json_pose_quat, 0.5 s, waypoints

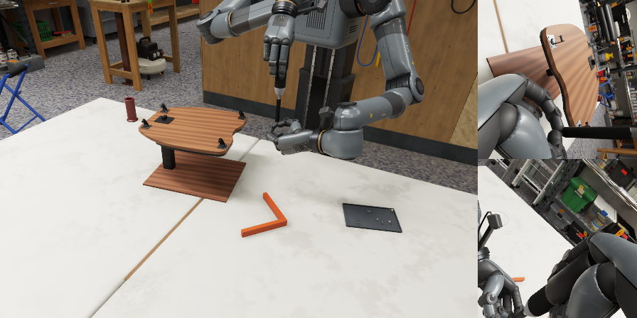R 483 160 1135, 6 3 -100, 92 38 7, 15, tips 7 30 122, 25 64 124, 6 60 124, -14 43 56. L 475 158 979, -50 -86 7, -70 45 55, 0, tips 17 -40 107, 24 -51 109, 6 -44 66, -13 -42 59. Base. Camera 1197 638 1406, -64 -55 -54, -66 75 2
{"right": {"position": [0.483, 0.160, 1.135], "rotation": [0.018, 0.556, 0.830, 0.029], "gripper": 0.015, "thumb": [0.007, 0.030, 0.122], "index": [0.025, 0.064, 0.124], "middle": [0.006, 0.060, 0.124], "ring": [-0.014, 0.043, 0.056]}, "left": {"position": [0.475, 0.158, 0.979], "rotation": [0.712, 0.496, -0.468, 0.168], "gripper": 0.000, "thumb": [0.017, -0.040, 0.107], "index": [0.024, -0.051, 0.109], "middle": [0.006, -0.044, 0.066], "ring": [-0.013, -0.042, 0.059]}, "base": [0.000, 0.000, 0.000]}

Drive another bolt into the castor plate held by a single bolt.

{"right": {"position": [0.484, 0.160, 1.136], "gripper": 0.000, "thumb": [0.018, 0.063, 0.108], "index": [0.023, 0.044, 0.117], "middle": [0.006, 0.045, 0.116], "ring": [-0.013, 0.043, 0.056]}, "left": {"position": [0.474, 0.158, 0.979], "thumb": [0.018, -0.042, 0.107], "index": [0.024, -0.048, 0.107], "middle": [0.006, -0.044, 0.067], "ring": [-0.013, -0.042, 0.060]}}
